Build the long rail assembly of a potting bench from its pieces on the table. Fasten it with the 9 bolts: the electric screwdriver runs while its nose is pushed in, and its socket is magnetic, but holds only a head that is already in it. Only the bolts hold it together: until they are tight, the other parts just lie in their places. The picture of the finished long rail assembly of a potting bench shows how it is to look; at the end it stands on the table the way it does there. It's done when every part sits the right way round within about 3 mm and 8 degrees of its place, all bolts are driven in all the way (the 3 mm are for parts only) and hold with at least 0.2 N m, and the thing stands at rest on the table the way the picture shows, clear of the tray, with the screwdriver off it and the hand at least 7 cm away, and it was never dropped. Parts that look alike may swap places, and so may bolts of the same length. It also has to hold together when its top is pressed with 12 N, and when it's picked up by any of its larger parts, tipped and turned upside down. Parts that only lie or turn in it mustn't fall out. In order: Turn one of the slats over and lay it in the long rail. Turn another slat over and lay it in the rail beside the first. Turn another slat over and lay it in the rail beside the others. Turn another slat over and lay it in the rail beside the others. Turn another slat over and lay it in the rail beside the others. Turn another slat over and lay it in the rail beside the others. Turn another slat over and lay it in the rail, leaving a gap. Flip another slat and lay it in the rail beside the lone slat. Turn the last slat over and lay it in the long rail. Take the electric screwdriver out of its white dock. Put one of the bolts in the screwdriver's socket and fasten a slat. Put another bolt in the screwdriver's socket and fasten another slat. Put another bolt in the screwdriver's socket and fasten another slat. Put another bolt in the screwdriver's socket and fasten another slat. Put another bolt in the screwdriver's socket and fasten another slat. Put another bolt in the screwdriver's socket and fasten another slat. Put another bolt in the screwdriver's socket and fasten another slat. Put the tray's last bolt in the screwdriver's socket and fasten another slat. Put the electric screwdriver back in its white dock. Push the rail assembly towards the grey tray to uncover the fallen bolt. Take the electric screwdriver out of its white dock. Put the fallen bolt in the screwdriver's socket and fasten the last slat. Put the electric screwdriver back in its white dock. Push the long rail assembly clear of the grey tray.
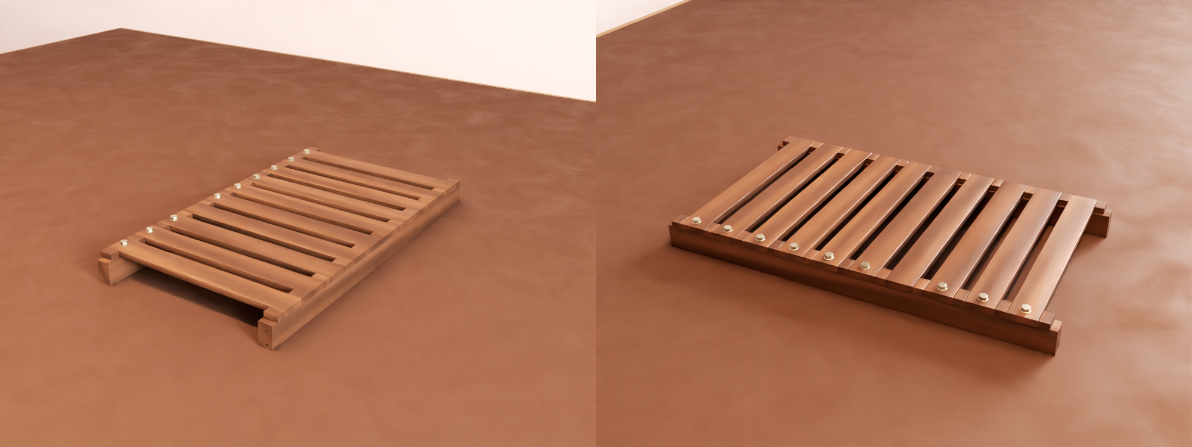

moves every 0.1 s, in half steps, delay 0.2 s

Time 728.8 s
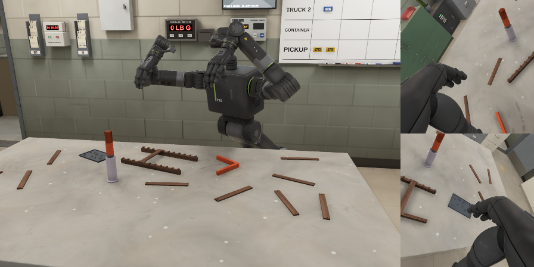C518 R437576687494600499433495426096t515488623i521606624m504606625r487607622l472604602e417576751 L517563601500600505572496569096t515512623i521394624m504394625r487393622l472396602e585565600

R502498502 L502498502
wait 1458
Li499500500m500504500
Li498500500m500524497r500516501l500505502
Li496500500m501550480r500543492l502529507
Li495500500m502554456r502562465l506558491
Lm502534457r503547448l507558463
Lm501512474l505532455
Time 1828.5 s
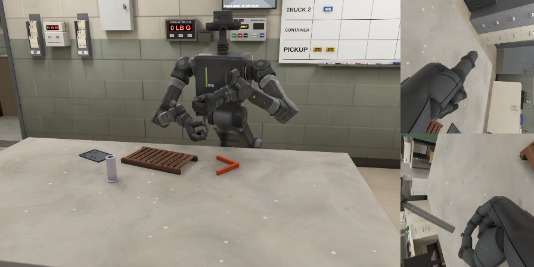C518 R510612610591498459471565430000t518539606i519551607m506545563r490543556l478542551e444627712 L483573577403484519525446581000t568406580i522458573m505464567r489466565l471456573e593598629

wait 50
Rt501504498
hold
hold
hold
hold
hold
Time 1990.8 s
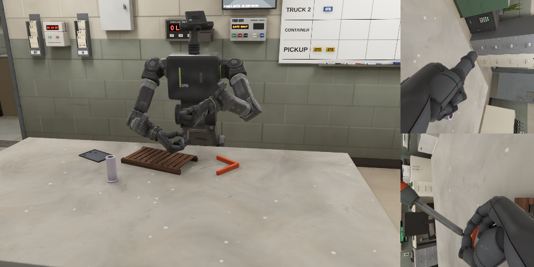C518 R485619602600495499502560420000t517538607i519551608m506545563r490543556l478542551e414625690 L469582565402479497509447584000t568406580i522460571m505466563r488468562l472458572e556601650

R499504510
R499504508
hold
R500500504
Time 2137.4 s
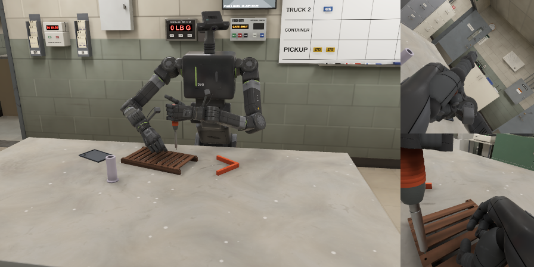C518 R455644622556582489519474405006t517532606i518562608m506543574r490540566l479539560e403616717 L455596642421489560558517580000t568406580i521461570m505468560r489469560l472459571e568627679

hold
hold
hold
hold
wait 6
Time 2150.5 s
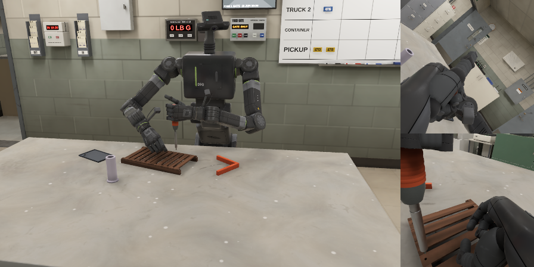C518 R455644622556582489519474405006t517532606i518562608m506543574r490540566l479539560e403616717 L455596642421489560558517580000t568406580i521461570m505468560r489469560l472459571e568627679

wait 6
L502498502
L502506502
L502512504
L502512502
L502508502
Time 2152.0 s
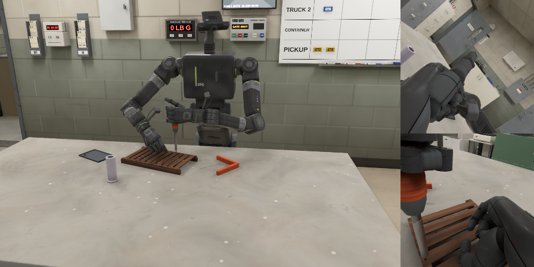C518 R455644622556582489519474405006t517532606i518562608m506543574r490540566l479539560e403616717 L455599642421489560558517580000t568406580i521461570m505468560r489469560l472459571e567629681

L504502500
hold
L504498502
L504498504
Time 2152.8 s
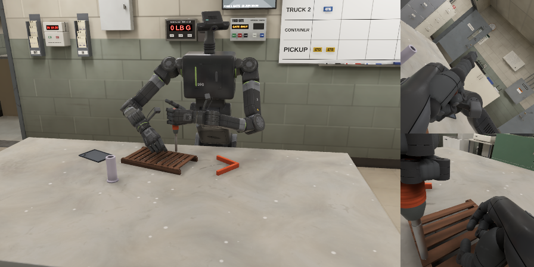C518 R455644622556582489519474405006t517532606i518562608m506543574r490540566l479539560e403616717 L455601643421489560558517580000t568406580i521461570m505468560r489469560l472459571e567629682

hold
L502498498
R502498502 L504498498l500500498
L504498498
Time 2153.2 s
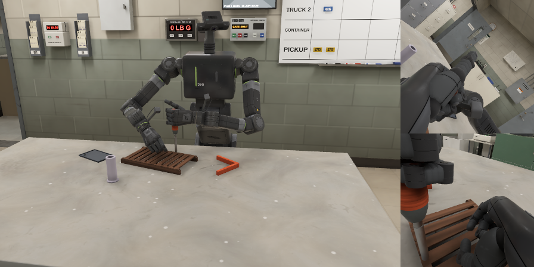C518 R455644622556582489519474405006t517532606i518562608m506543574r490540566l479539560e403616717 L454601642421489560558517580000t568406580i521461570m505468560r489469560l472459571e566629682

L504498502
hold
hold
hold
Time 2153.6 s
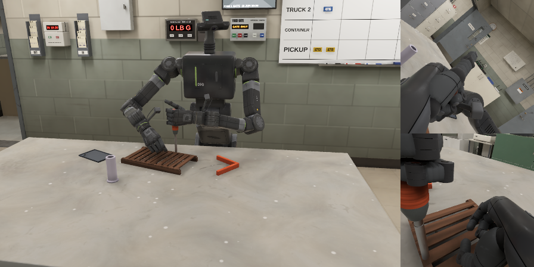C518 R455644622556582489519474405006t517532606i518562608m506543574r490540566l479539560e403616717 L454601642420489559558516580000t568406580i521461570m505468560r489469560l472459571e567629682

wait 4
Le455522537
hold
hold
hold
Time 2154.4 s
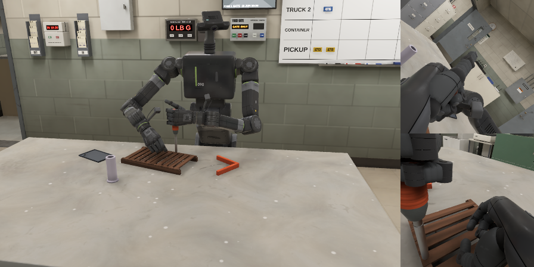C518 R456644622556582489519474405006t517532606i518562608m506543574r490540566l479539560e403616717 L455601642420488560557517580000t568406580i521461570m505468560r489469560l472459571e564631684

L504500500i501499498m500498500r500498500
Lm500498499
L502504502i501498494m500497495r500498495
hold
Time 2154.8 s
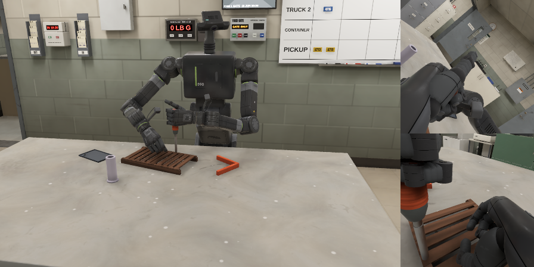C518 R455645622556582489519474405006t517532606i518562608m506543574r490540566l479539560e403616717 L455601642421489560558517580000t568406580i522461571m505468561r489469561l472459571e561632687

L502504500
L504504500
L504504500
hold
hold
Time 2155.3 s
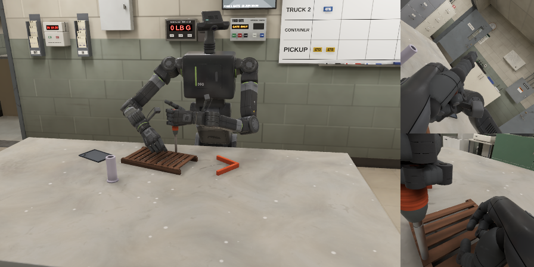C518 R455645622556582489519474405006t517532606i518562608m506543574r490540566l479539560e403616717 L455602642420489560558517580000t568406580i522462570m505468560r489469560l472459571e561632687

L502504500
L502506500
hold
L504504500
hold
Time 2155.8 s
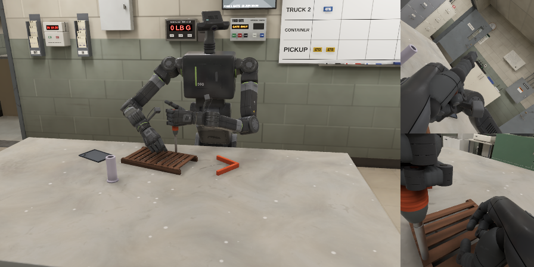C518 R455644622556582489519474405006t517532606i518562608m506543574r490540566l479539560e403616717 L454602642420489560558517580000t568406580i522462570m505468560r489469560l472459571e561632687

hold
hold
L504506500
hold
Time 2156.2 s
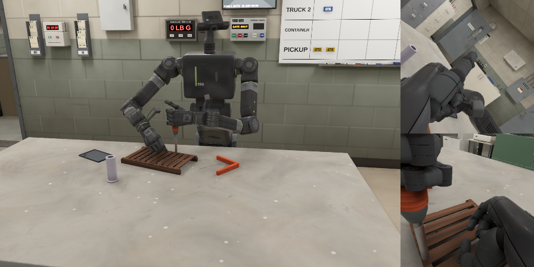C518 R455644622556582489519474405006t517532606i518562608m506543574r490540566l479539560e403616717 L455602643420489560558517580000t568406580i522462570m505468560r489469560l472459571e561632687

hold
hold
hold
hold
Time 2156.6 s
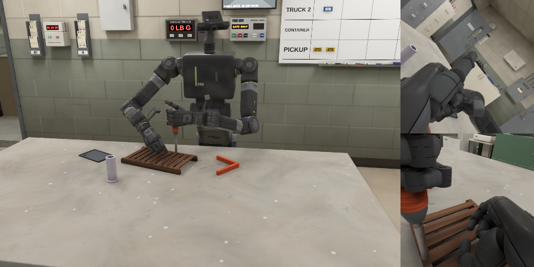C518 R455644622556582489519474405006t517532606i518562608m506543574r490540566l479539560e403616717 L455602643420489560558517580000t568406580i522462570m505468560r489469560l472459571e561633687

hold
hold
L502504500
L502506500
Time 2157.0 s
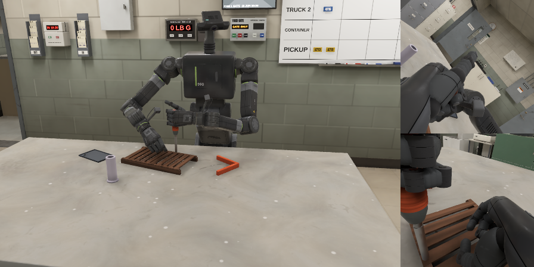C518 R455644622556582489519474405006t517532606i518562608m506543574r490540566l479539560e403616717 L455602643420489560558517580000t568406580i522462570m505468560r489469560l472459571e561633687

hold
hold
hold
hold
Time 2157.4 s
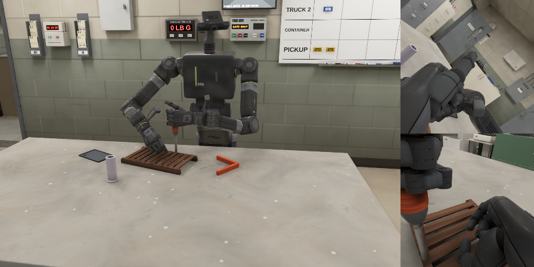C518 R455644622556582489519474405006t517532606i518562608m506543574r490540566l479539560e403616717 L455603643420489560558517580000t568406580i522462570m505468560r489469560l472459571e561633687

hold
hold
hold
L504506500
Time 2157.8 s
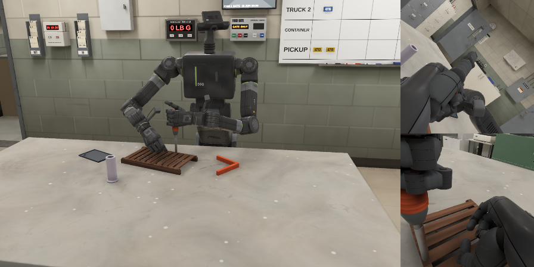C518 R455644622556582489519474405006t517532606i518562608m506543574r490540566l479539560e403616717 L455603643420489560558517580000t568406580i522462570m505468560r489469560l472459571e561633687

hold
hold
hold
hold
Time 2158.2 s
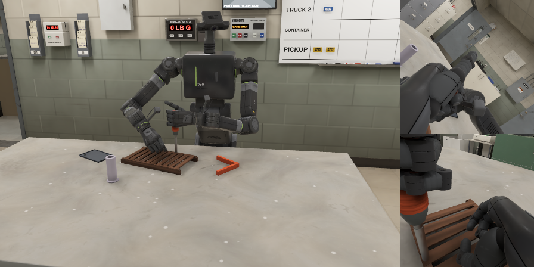C518 R455644622556582489519474405006t517532606i518562608m506543574r490540566l479539560e403616717 L455603643420489560558517580000t568406580i522462570m505468560r489469560l472459571e561633687

hold
hold
hold
hold
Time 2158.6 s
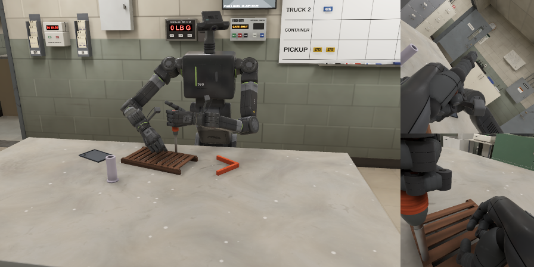C518 R455644622556582489519474405006t517532606i518562608m506543574r490540566l479539560e403616717 L455603643420489560558517580000t568406580i522462570m505468560r489469560l472459571e561633687

L502504500
hold
hold
Le458514531
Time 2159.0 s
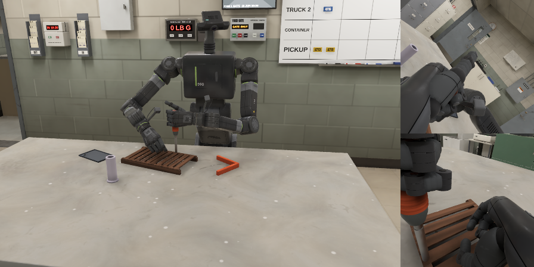C518 R455644622556582489519474405006t517532606i518562608m506543574r490540566l479539560e403616717 L455603643420489560558517580000t568406580i522462570m505468560r489469560l472459571e561633687

hold
L502506500
hold
hold
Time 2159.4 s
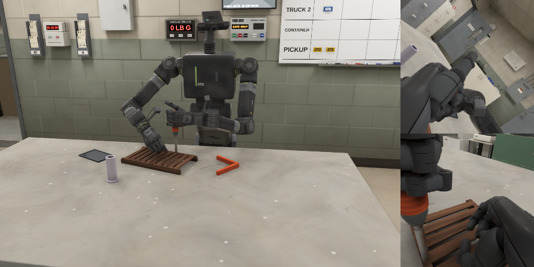C518 R455644622556582489519474405006t517532606i518562608m506543574r490540566l479539560e403616717 L454603643420489559557517580000t568406580i522462570m505468560r489469559l472459571e556634691

hold
hold
hold
L504506500
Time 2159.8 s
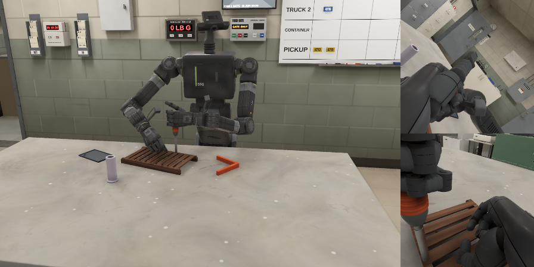C518 R455644622556582489519474405006t517532606i518562608m506543574r490540566l479539560e403616717 L455603642420490559557517580000t568406580i522462570m505468560r489469559l472459571e556634691

hold
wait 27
R502500500
R502510500 L502504500
R502522502 Le506500497
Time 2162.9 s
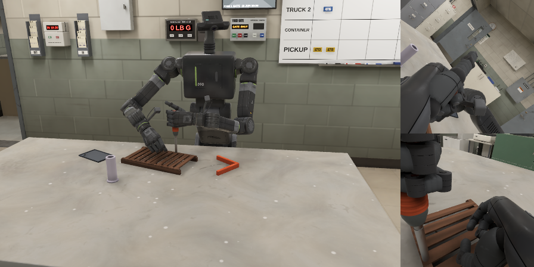C518 R455644622556582489519474405006t517532606i518562608m506543574r490540566l479539560e403616717 L455603643420490560558517580000t568406580i522462570m505468560r489469559l472459571e556634691

R502528502e502506504 L502502500e513498491
R502526500 L504502498
R502520500498500500500 L504502498e513496491
R504514502 L504500500e515494490
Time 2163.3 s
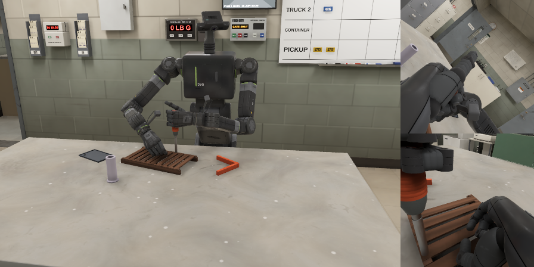C518 R455649623556582489519474405006t517532606i518562608m506543574r490540566l479539560e403617717 L455603643420490560558517580000t568406580i522462570m505468559r489469559l472459571e557634690

L504500500e515494490
L502500500e513496489
Rt499499501 L502496500e514494487
L502492500e514494486
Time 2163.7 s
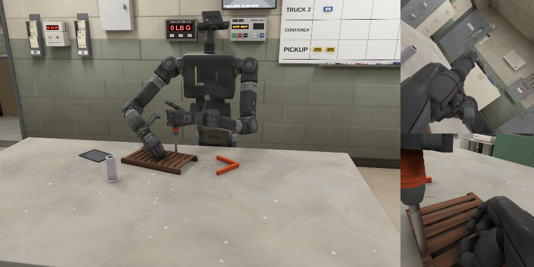C518 R456651622556582488519474405005t518532606i518562608m506543574r490540566l479539560e404617718 L455603643420489560558517580000t568406580i522462570m505468559r489469559l472459571e560633688

Rt498498501 L502488500e514492486
R502502502 L504482500i500498495e514490484
R502496502 L504476502
R500486502 L502480502
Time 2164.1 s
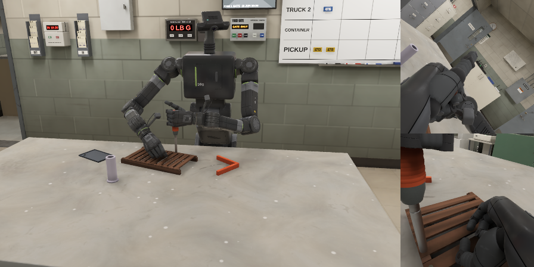C518 R456651622556582488519474405006t519532606i518562608m506543574r490540566l479539560e404618718 L455602642420489560558517580000t568406580i522462570m505468559r489469559l472459571e562632686

R500472502t498498501 L500484502
R502462500t500499500 L502488502
R504472500t501501500 L504492502
hold
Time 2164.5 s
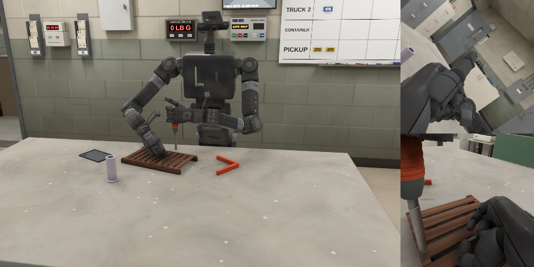C518 R455648622556582488519474405007t516530607i518562608m506543574r490540566l479539560e403617717 L454598642421489560558517580000t568406580i522462570m505468559r489469559l472459571e563631684

hold
R502496502
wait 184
Ll500500498
R502492500 L502482502e510490485
R502486500 L502466502e522478468
